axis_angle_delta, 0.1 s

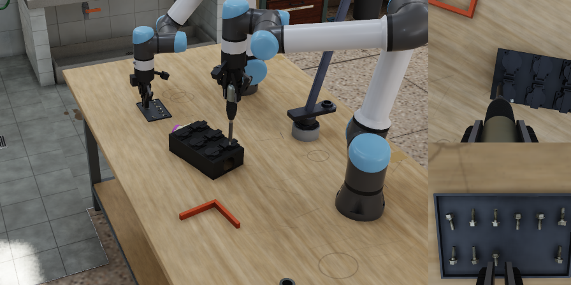R 487 -384 802, 2 1 -100, 0 100 1, 10. L 346 75 1044, 1 1 -100, 46 -89 -1, 34. Camera 1084 1538 1946, -35 -76 -55, -91 41 2

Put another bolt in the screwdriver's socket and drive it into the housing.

right position: 0.0 0.0 0.0
left gripper: 2.4
